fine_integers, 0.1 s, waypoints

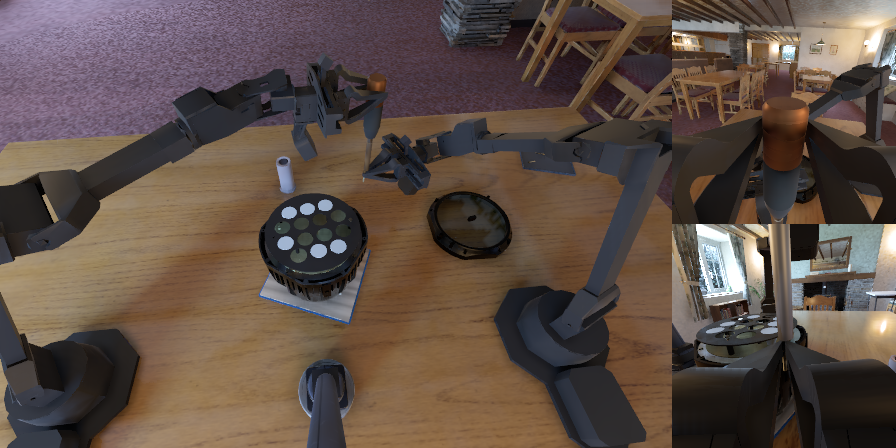R 368 -122 197, -34 94 -4, 94 34 0, 2. L 370 -122 380, 13 -99 -7, -99 -13 0, 31. Head -6 54. Camera -87 -8 659, 59 -6 -81, -10 -99 0
36846,-12218,19691,-9759,-13860,-9317,171,37041,-12189,38023,13632,-11872,12694,3054,-1036,9416

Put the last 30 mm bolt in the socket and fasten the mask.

36865,-12366,19686,-9736,-13871,-9294,53,37005,-12204,38030,13513,-11887,12708,2646,-918,9416
